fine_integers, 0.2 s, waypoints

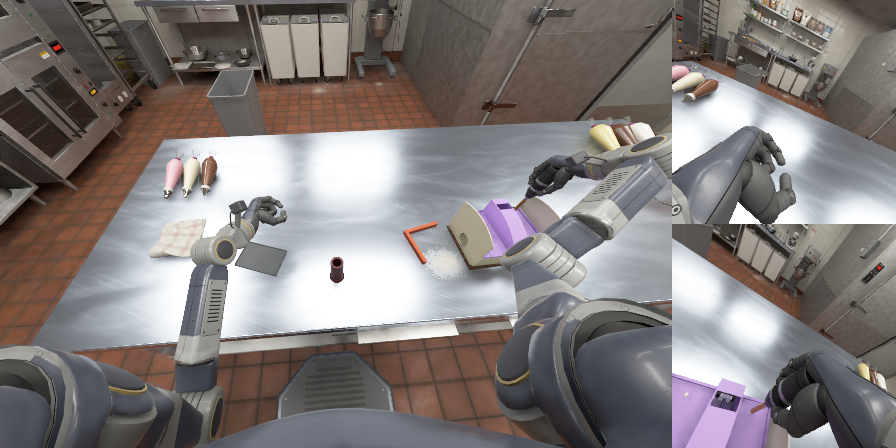R 539 -635 211, 7 3 -100, 98 -18 6, 27, tips 14 26 124, 24 68 125, 5 68 125, -10 43 56, -22 42 51. L 543 112 168, 36 -79 -49, -91 -42 0, 4, tips 17 -33 107, 18 -60 108, 6 -44 74, -10 -41 66, -22 -39 59. Base. Camera 107 -7 675, 59 -4 -80, -7 -100 0
53888,-63479,21064,23903,20024,1141,2712,1428,2613,12395,2423,6818,12503,511,6832,12461,-1026,4331,5599,-2183,4193,5058,54336,11162,16778,19630,-12509,11384,357,1710,-3337,10655,1832,-6038,10784,583,-4350,7393,-1013,-4053,6604,-2156,-3910,5944,0,0,0

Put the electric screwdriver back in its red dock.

53932,-63503,22525,23899,20015,1141,1204,1907,5791,11199,2112,5214,11982,534,5371,11854,-1037,4340,5585,-2110,4108,5122,54382,11156,18138,19623,-12507,11397,333,1714,-3344,10655,1814,-6053,10782,573,-4363,7418,-1016,-4031,6534,-2148,-3926,5908,-1,-24,-3
